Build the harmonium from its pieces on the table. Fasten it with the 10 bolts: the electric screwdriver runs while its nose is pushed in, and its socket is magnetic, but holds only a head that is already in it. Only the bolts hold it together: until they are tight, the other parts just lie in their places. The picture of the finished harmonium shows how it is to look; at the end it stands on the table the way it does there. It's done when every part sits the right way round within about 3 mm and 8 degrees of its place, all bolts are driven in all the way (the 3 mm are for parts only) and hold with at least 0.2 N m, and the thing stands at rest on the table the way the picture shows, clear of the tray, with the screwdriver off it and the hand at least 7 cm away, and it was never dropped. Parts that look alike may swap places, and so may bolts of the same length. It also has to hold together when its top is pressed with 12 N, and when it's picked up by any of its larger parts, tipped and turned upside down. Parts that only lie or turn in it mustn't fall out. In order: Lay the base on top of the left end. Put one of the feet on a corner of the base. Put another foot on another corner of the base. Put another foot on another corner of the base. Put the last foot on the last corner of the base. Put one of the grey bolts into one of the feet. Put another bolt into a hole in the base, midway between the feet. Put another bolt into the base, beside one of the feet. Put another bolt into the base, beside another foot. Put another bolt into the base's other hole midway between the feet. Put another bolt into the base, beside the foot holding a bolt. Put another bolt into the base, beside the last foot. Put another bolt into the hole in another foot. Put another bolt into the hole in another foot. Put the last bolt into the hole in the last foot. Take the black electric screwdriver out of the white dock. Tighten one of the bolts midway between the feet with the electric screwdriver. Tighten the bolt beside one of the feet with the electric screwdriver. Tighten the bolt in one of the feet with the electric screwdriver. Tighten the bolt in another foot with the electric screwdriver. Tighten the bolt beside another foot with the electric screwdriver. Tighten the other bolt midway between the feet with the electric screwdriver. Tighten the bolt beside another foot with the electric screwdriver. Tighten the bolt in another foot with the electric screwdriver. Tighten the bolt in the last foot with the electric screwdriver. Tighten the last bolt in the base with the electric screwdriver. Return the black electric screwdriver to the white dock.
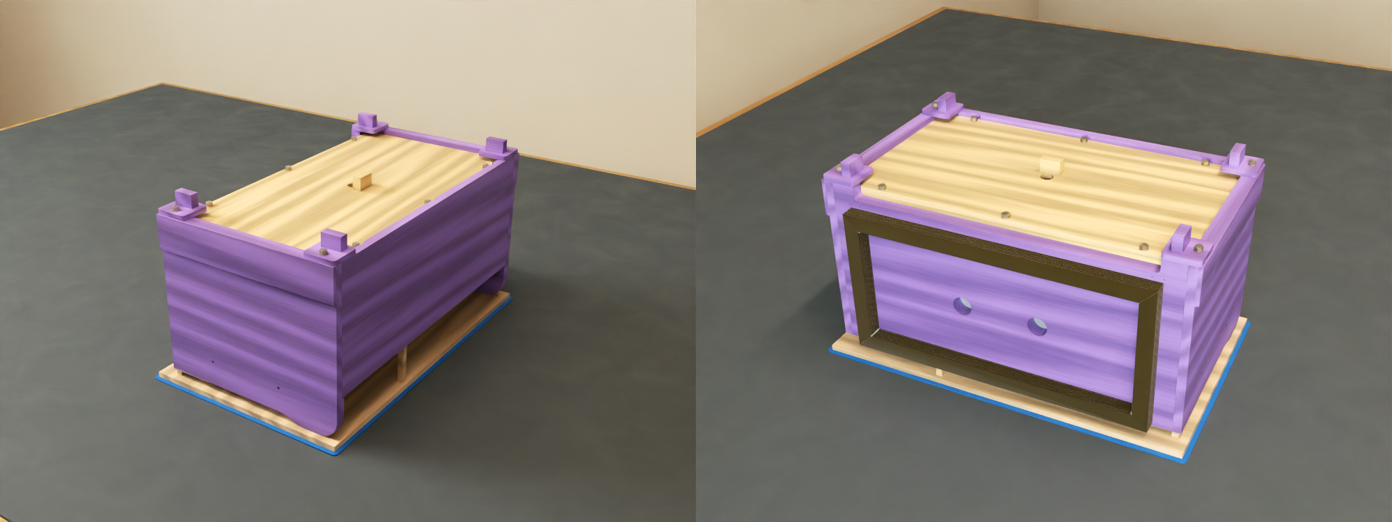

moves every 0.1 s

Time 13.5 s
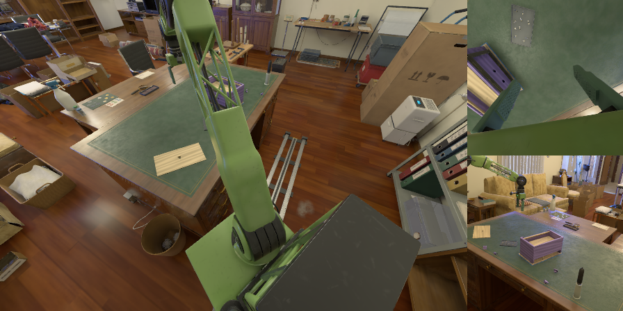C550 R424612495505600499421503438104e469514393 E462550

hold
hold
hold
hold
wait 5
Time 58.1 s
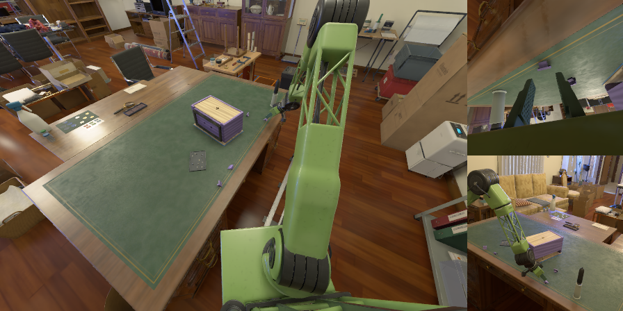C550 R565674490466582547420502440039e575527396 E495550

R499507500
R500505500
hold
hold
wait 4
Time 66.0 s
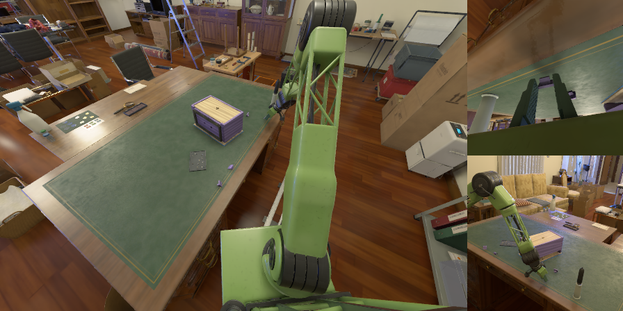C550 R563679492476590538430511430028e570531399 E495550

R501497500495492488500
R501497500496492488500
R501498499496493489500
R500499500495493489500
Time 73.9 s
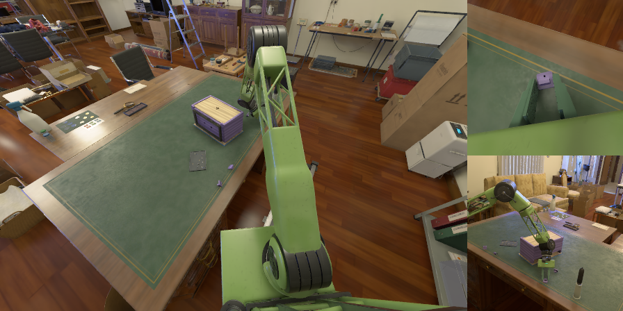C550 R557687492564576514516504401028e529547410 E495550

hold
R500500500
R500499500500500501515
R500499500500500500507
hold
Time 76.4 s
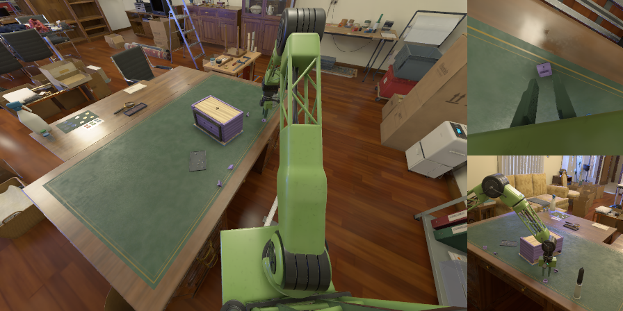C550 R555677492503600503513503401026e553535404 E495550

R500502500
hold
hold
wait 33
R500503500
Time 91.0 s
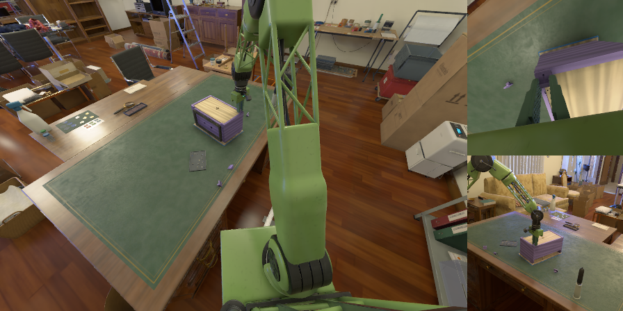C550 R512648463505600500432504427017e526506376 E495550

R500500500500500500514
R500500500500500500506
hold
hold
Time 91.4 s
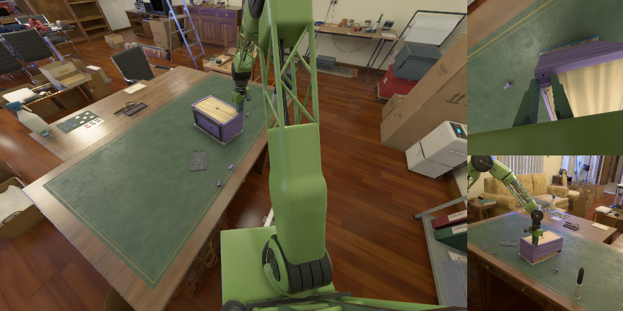C550 R512648463505600500432504427023e526506376 E495550

R500499500
R500495500
R500490500
R500485502500499501500
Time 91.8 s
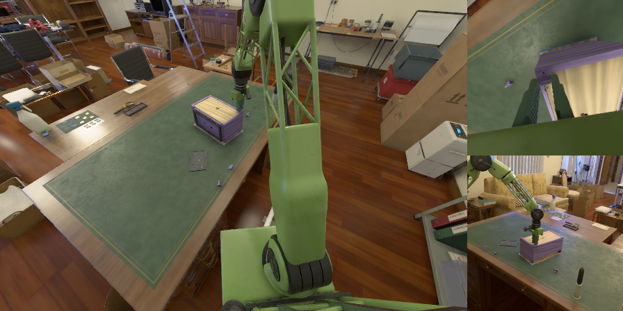C550 R512644463505600500432504426023e527505375 E495550

R501483506500498502500
R505486519500495505500
R509492532501491509516
R514502542502488512500
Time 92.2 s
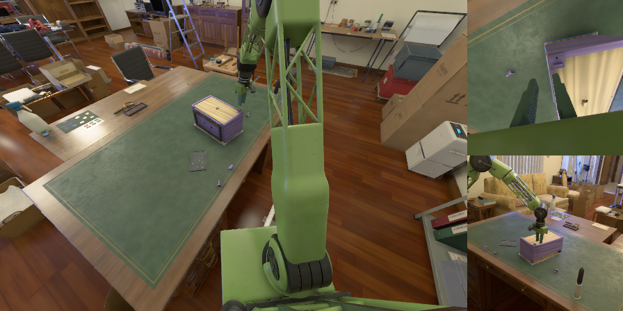C550 R514640473495600501440498420035e531506376 E495550

R516509545504488512500
R518517545505488512500
R520523543507489511500
R521529540508490510500
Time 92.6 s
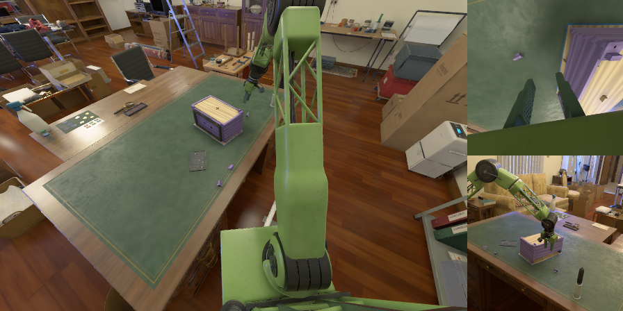C550 R521647492478597506455495411039e541518389 E495550

R520532536508491508500
R519538531508493507500
R516542526507495505500
R512540518505497503500
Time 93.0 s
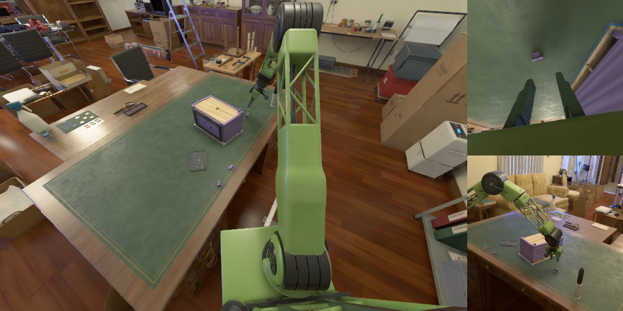C550 R528663504468594512465500406039e549532402 E495550

R507534510504498502500
R504523504
R502516501
R500511500
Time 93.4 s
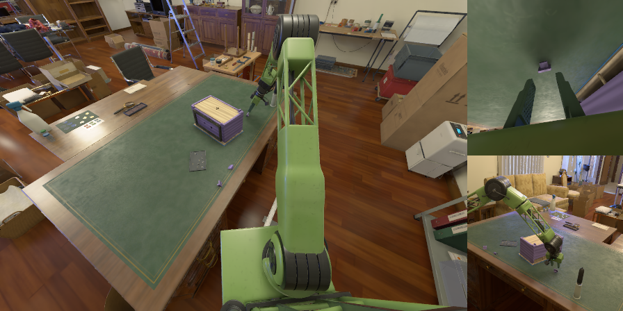C550 R530673506467593515466502406039e551539407 E495550

R500507500
R500504500
hold
hold
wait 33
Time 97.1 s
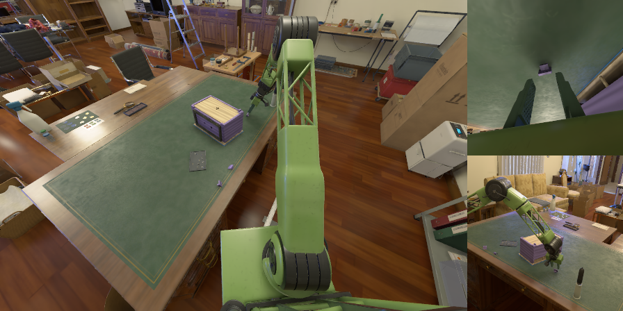C550 R530674506467593515466503406039e551540408 E495550

R499504500
R498510501
R497515502
R496516502
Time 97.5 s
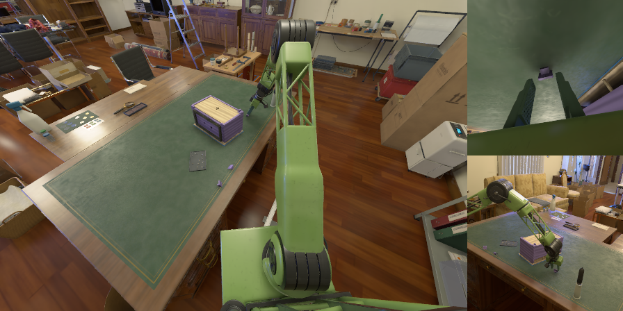C550 R529679506467593515466502406039e551543409 E495550

R497513501500500501500
R499509500
R500506499
R500505499
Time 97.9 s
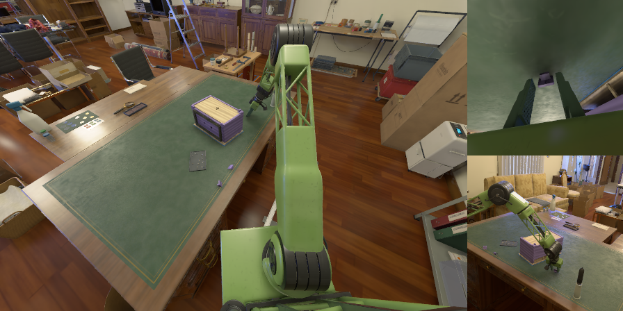C550 R528683506466593515466502406039e551546411 E495550

R500503500
hold
R500501500500500500461
hold
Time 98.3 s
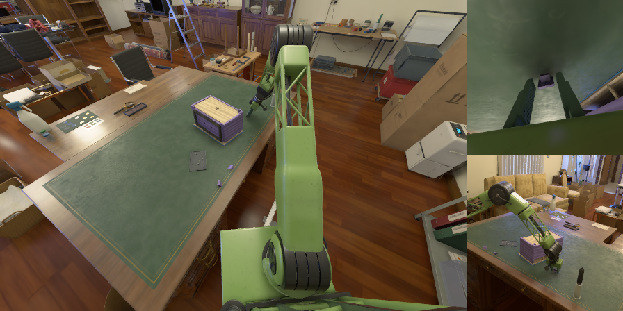C550 R528683506466593515466502406035e550546411 E495550

R500500500
hold
hold
hold
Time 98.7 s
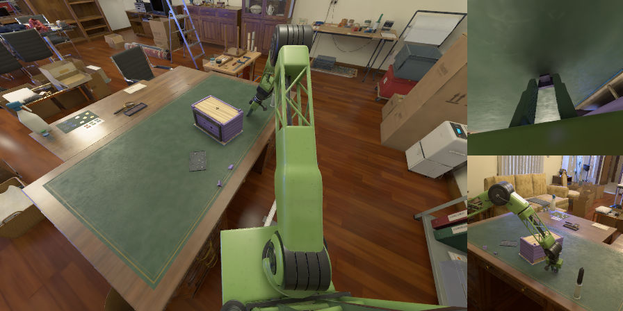C550 R528683506466593515466502406028e550546411 E495550

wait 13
R500499500
R500495500
R500491500500499498500
R500490500500496493500
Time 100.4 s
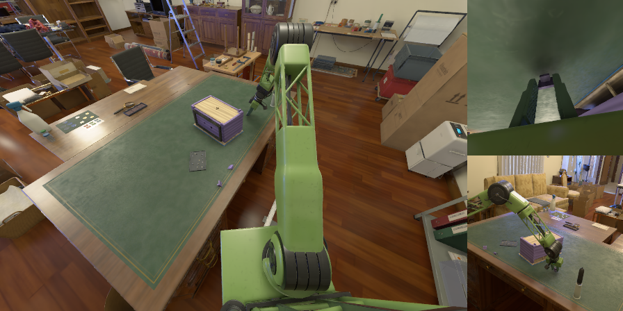C550 R528681506468594514467503406028e550545410 E495550

R499491500499493488500
R498493501499490483500
R498495501499488479500
R498497501499487476500
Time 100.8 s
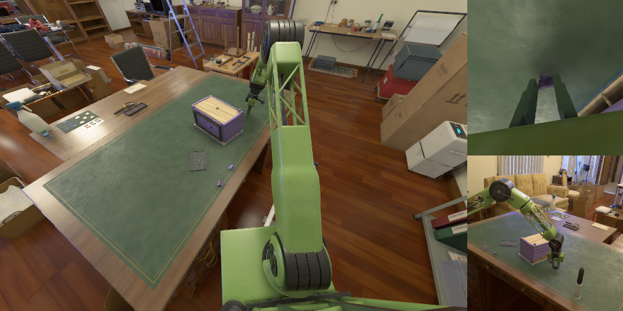C550 R527678506491599510484508402028e542543409 E495550

R498498502498486475500
R498500502498485474500
R498501503499485474500
R497502502499486475500
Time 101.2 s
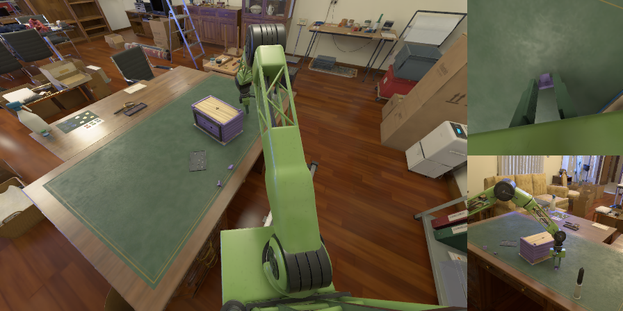C550 R525678507525596510509508401028e528546410 E495550

R497504502499488479500
R498507501499492485500
R500508500500496492500
R498509500500498497500
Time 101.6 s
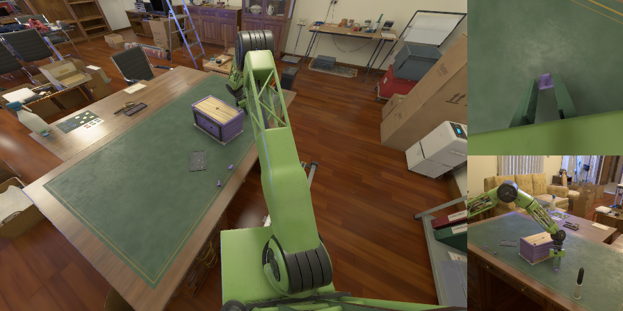C550 R524682507541590512520504402028e519550411 E495550

R496507500500499499500
R494507499
R493507498
R493509498
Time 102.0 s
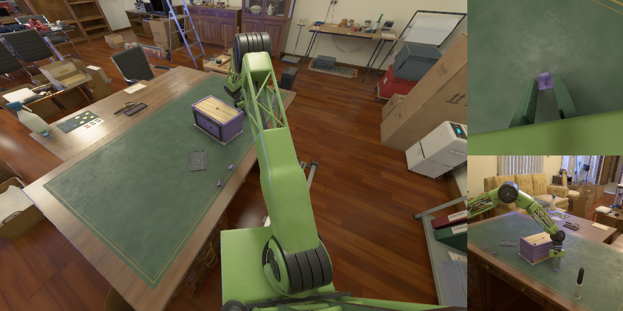C550 R522684507542590513521504402028e517552411 E495550

R495511499
R496510499
R498509500
hold
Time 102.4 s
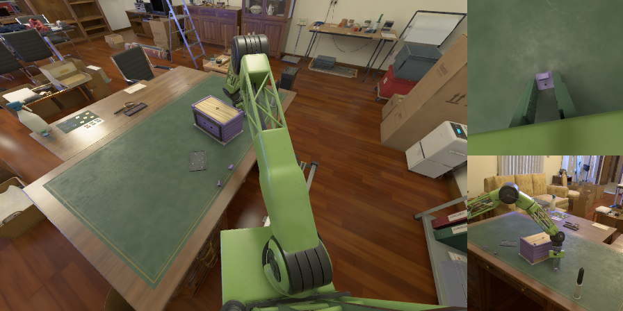C550 R520686507542590513521504402029e515554412 E495550

R500504500
hold
hold
hold
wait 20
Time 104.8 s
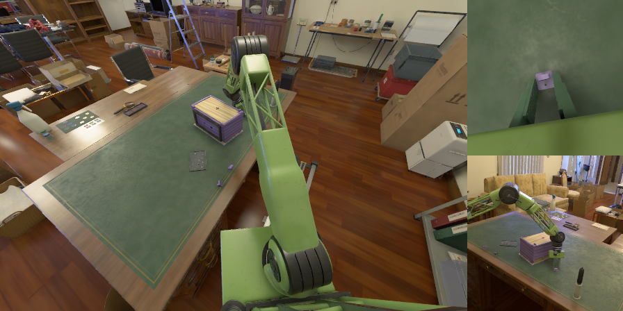C550 R520687507542590513521504402028e515554412 E495550

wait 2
R501501500
R501500500500500500515
R501499500500500500507
hold
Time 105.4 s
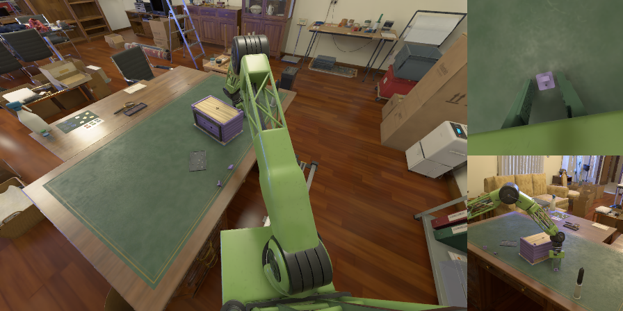C550 R520687507542590513521504402043e516554412 E495550

R500495499
R499489500
R500484500499500502500
R501485499498501504500
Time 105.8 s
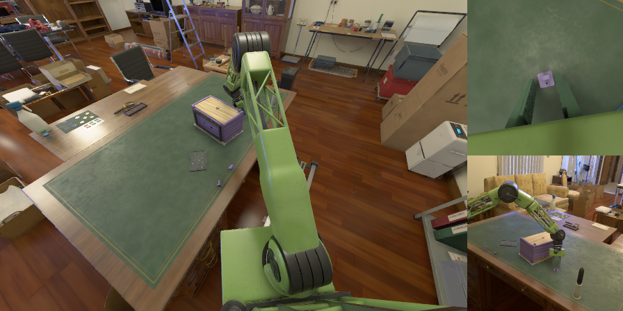C550 R520682507540591512520504402035e516551411 E495550

R502488498496501509500
R501491498495501514491
R502494499495501516500
R500496500496500517500
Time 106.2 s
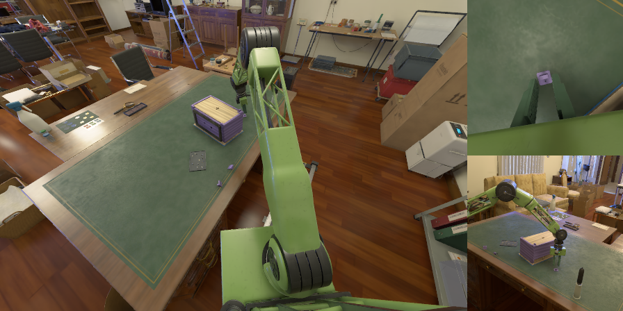C550 R520678506522597505519501402027e523548410 E495550

R500498501498500516500
R500498502500500513500
R500499502500500509500
R500500501500500506500
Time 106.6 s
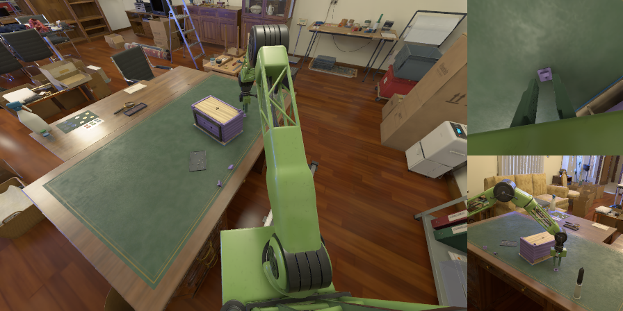C550 R520677507506600504518503402026e531546410 E495550

R500501501500500504500
R500501500500500503500
hold
hold
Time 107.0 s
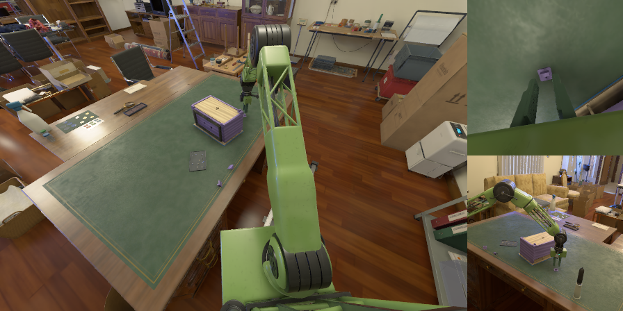C550 R520677507502600504518503402026e532546410 E495550

hold
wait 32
R500501500
R500506501
R499511501
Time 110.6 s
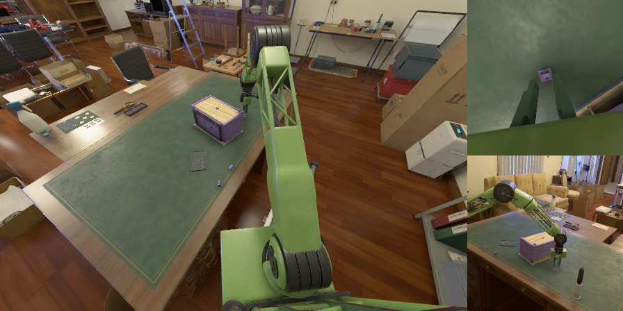C550 R520678507502600504518503402026e532547411 E495550

R499515500500499500500
R499516500
R500514500
R500511500
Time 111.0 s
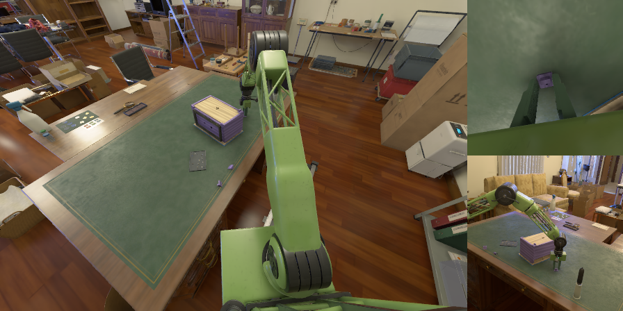C550 R520685507502600504519503402026e532551413 E495550

R500507500
R500505500
R500503500
hold
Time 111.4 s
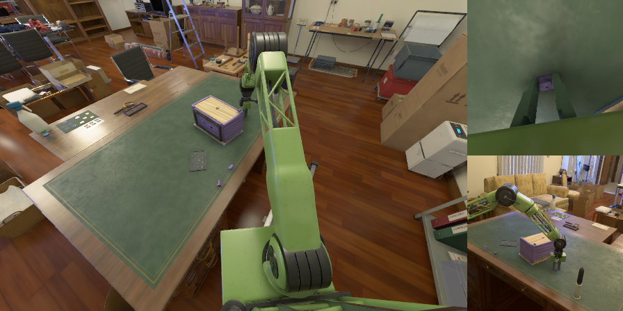C550 R520687507502600504519504402026e532552414 E495550

R500500500500500500474
hold
hold
hold
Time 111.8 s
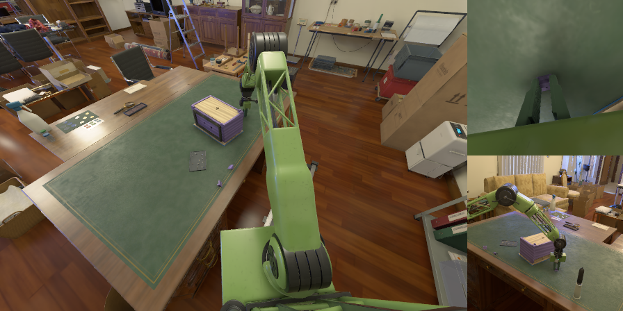C550 R520687507502600504519504402017e532552414 E495550

hold
hold
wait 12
R500496500
R500490500
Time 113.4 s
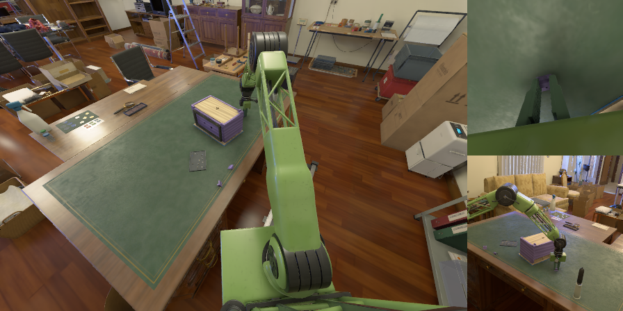C550 R520686507502600504519503402017e532552413 E495550

R499483500
R499478500
R495468500500502500500
R490458501500505500500
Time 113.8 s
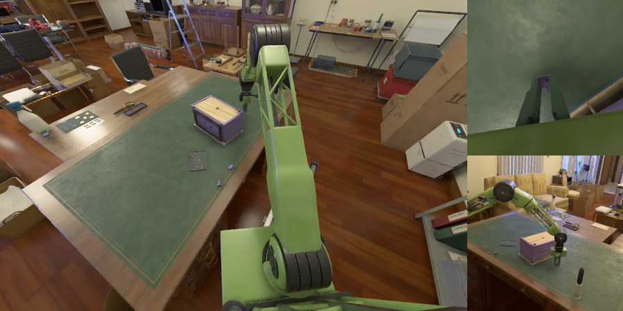C550 R519677507502600504518504402017e532546410 E495550

R481454502500508500500
R473456503499511500500
R465460502499515500500
R460464502500517500500
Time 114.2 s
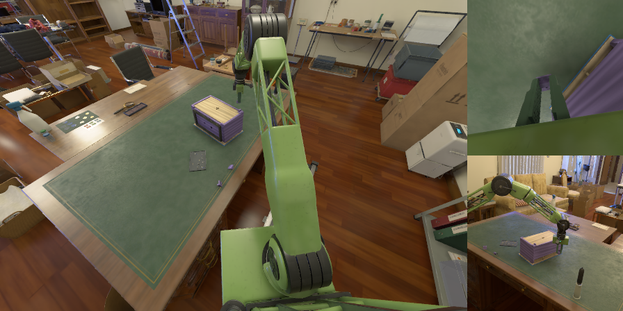C550 R507656508503600503498503400017e526539405 E495550

R457469502500518500500
R456474502500518500500
R456479502500519501500
R457481501500519501500
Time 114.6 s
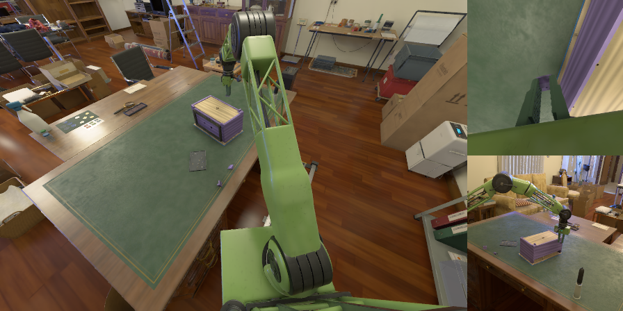C550 R489645509504600503470504405017e516537401 E495550

R458486500500519500500
R457490500500519500500
R457493499500518501500
R458496499500518501500
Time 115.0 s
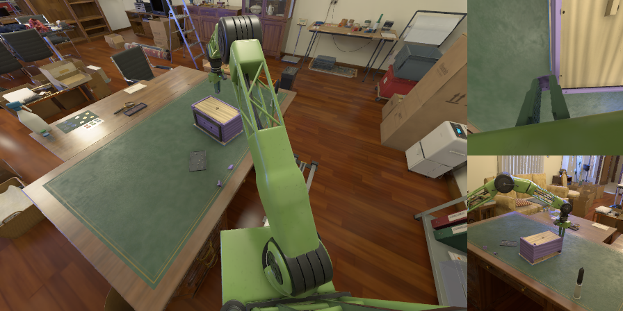C550 R471641508504600501445503417017e505539400 E495550

R464501498500515500500
R472506498500512500500
R484510499500507501500
R492511500500503501500
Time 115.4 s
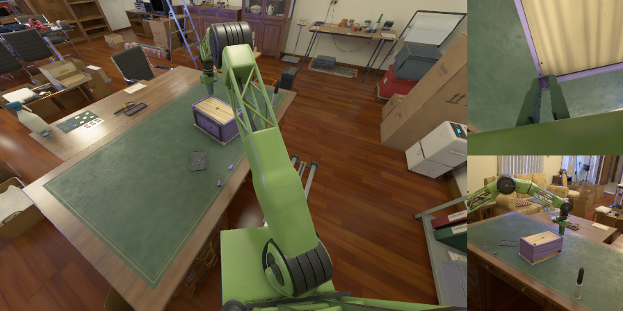C550 R462643507504600501433503426017e498543400 E495550

R497509500
R499506500
hold
R501501500
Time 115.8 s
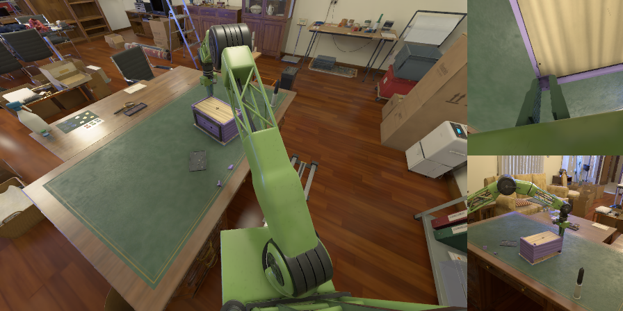C550 R461646507504600501433503426017e498544401 E495550

hold
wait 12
R500501500500501500500
R500503499
R500504499
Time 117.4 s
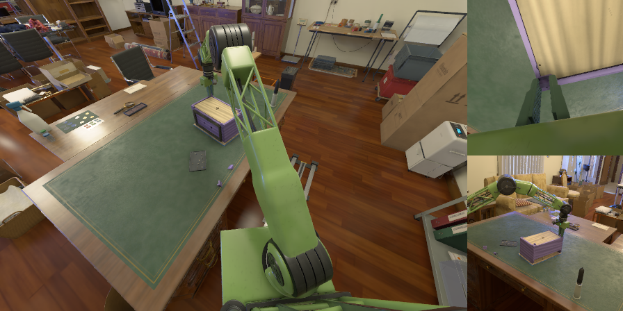C550 R462647507504600501432503427017e498544401 E495550

R500503500
R500503500
hold
R501502500
R501503500
hold
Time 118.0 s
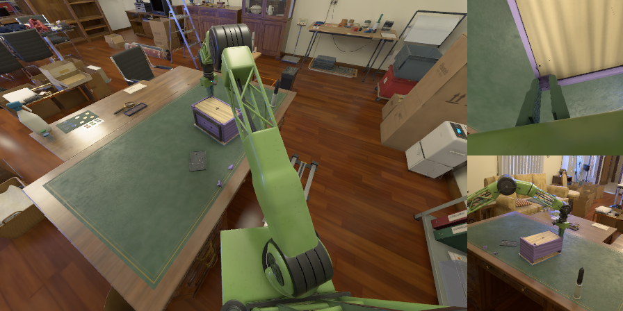C550 R462647507504600501432503427017e498545401 E495550

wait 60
R500502500
R500500500
hold
R500500500500500500515
R500500500500500500506
hold
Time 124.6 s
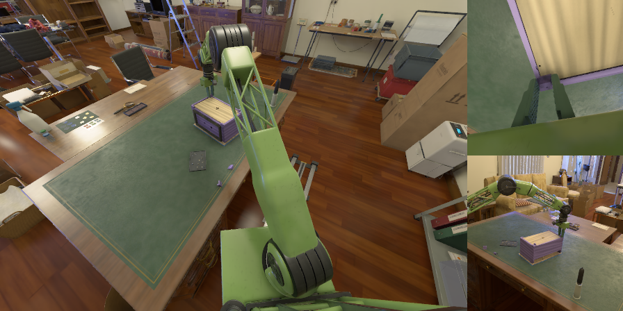C550 R462647507504600501432503427027e498545401 E495550

hold
hold
R500496500
R501491499
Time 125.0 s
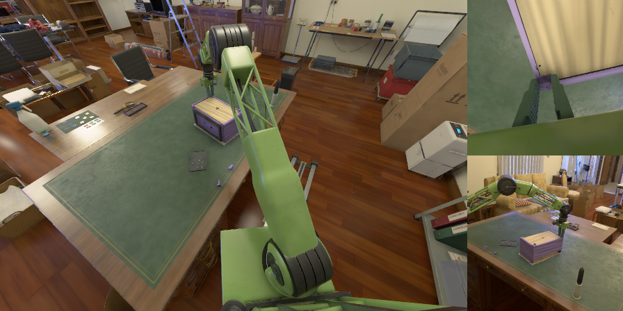C550 R462647507504600501432503427023e498544401 E495550

R501486498
R502482497
R508479489499501499500
R516476478498503498503
